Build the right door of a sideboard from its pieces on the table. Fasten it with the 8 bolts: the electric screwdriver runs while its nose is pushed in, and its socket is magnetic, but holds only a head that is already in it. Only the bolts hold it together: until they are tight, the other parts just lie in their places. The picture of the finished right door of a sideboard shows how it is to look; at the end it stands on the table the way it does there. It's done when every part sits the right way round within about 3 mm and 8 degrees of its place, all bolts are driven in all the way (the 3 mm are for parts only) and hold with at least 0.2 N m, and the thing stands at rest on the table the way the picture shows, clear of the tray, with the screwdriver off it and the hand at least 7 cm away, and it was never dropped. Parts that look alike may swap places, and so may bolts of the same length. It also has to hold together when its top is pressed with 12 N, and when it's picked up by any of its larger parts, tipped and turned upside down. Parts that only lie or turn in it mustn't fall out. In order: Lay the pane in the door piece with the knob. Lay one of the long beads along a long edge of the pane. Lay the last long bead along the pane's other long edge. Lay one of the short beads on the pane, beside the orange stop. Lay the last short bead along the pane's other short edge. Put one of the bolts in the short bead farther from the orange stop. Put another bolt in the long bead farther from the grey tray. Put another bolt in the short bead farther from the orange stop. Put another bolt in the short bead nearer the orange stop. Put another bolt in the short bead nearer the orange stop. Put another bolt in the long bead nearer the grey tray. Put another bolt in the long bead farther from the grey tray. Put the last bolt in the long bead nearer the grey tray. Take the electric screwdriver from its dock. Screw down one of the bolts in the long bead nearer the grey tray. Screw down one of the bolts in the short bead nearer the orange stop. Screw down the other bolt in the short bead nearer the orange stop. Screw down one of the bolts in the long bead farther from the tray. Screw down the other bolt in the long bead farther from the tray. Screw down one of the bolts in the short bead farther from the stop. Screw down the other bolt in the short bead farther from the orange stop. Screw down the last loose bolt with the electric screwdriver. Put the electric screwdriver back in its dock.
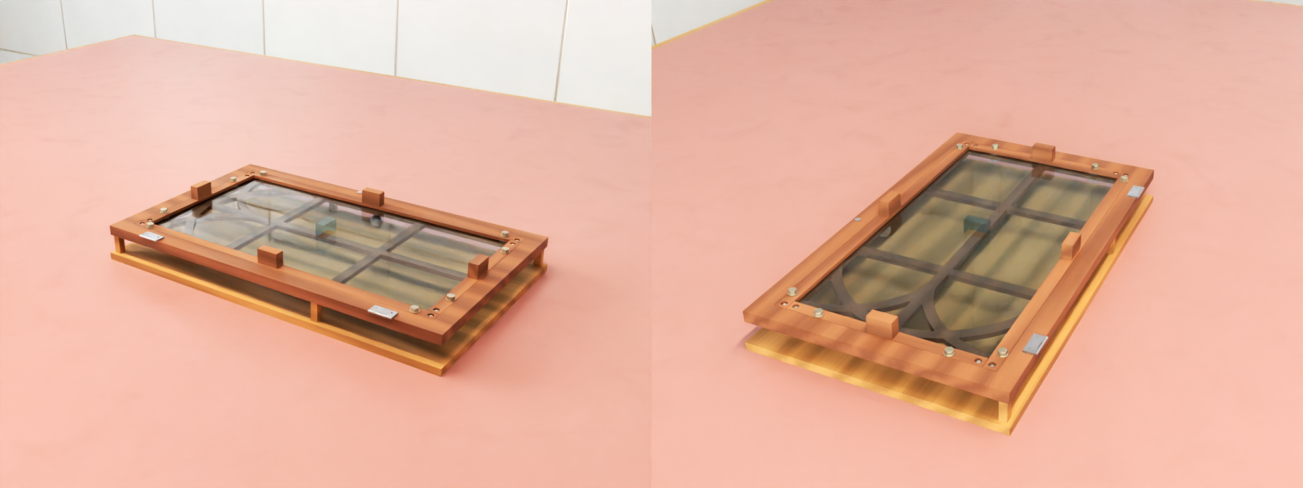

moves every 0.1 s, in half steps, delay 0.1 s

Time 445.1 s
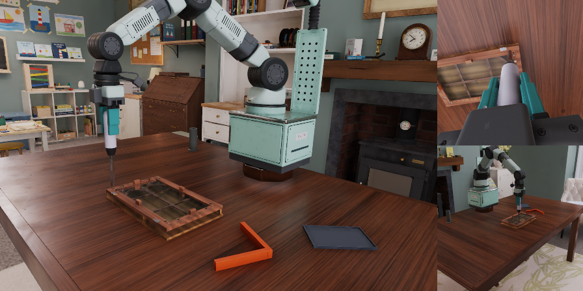C514 R426547460500600500429500570031e478448509

R508506503
R508506503e497500508
R504506504
R500506502
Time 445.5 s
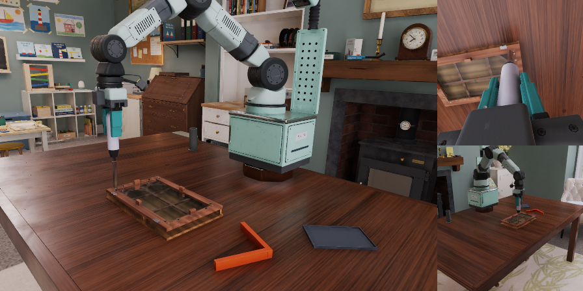C514 R427548461500600500429500571031e478448509

R500504500
R500504500
R502506500
R502506500
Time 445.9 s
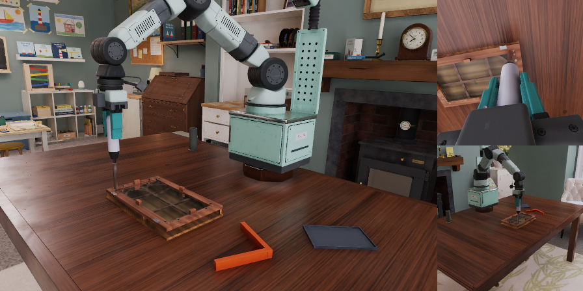C514 R427549461500600500429500571031e477448510

hold
R500504500
R500506500
R500506502
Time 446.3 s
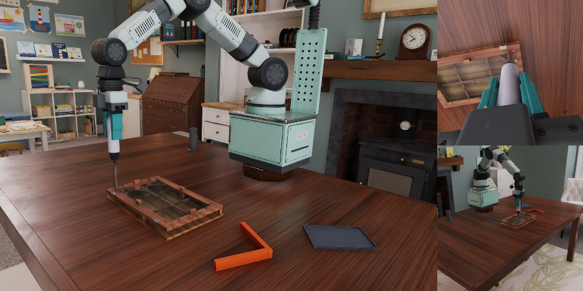C514 R427550461500600500429500571031e477449510

R500506502
hold
R500508500
hold
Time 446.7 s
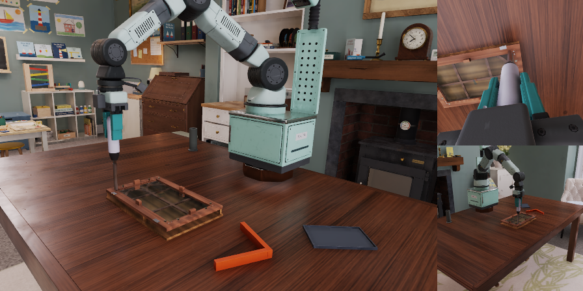C514 R427550461500600500429500571031e477449510

hold
hold
R502508502
hold
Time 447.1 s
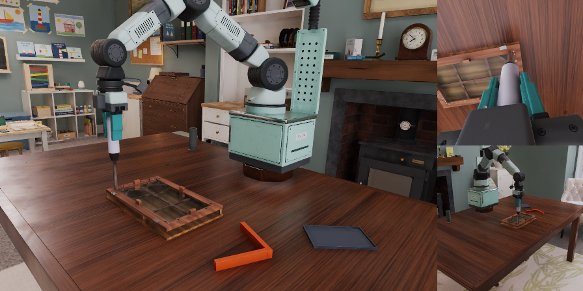C514 R427550461500600500429500571031e477449510

hold
hold
hold
hold
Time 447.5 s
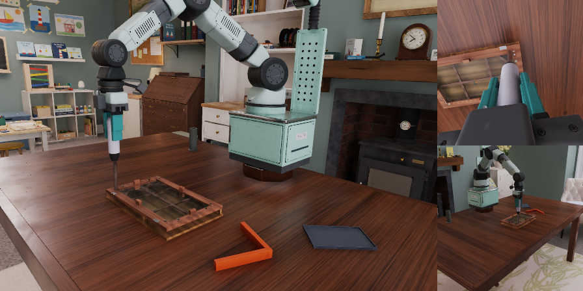C514 R427551461499600500429500570031e477449510

R500508500
hold
hold
hold
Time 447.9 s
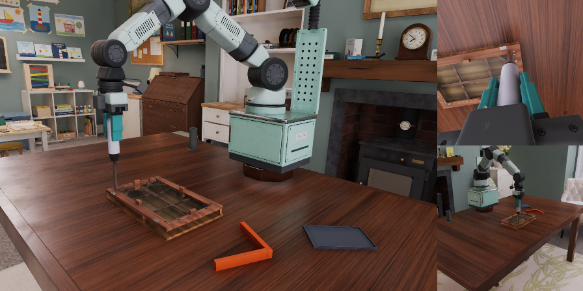C514 R427551461500600500429500570031e477449509

hold
R500508502
hold
hold
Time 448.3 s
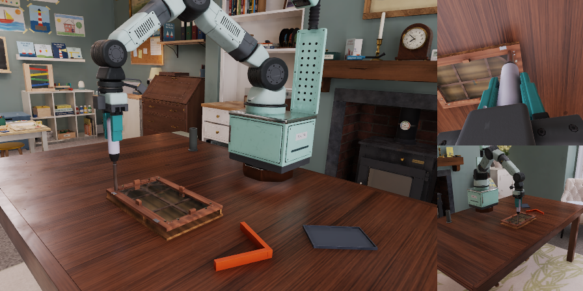C514 R427551461500600500429500570031e477449509

hold
hold
hold
R502508500
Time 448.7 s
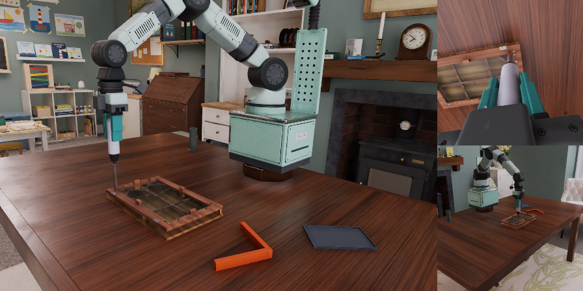C514 R427551461500600500429500570031e477449510

hold
hold
hold
hold
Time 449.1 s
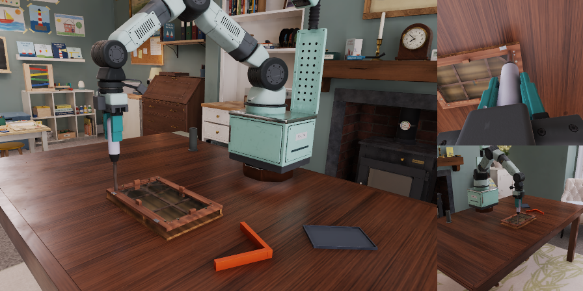C514 R427551461500600500429500570031e477449509

R500508502
hold
hold
R502508500
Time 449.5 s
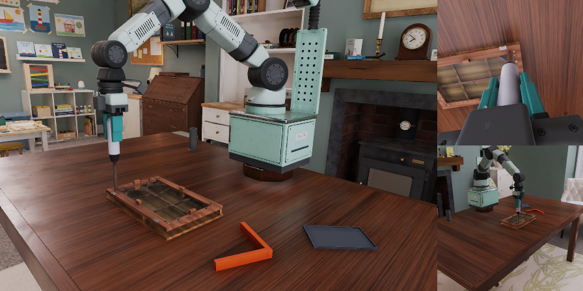C514 R427551461500600500429500570031e477449510

hold
hold
hold
hold
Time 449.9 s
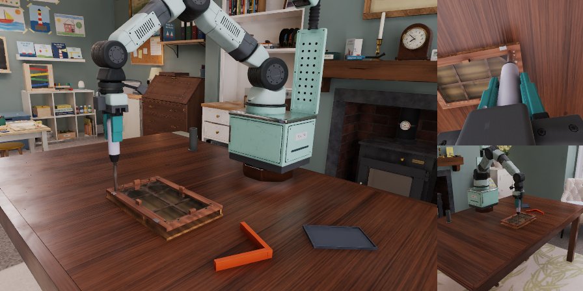C514 R427552461499600500429500570031e477449509

R500508502
hold
hold
hold
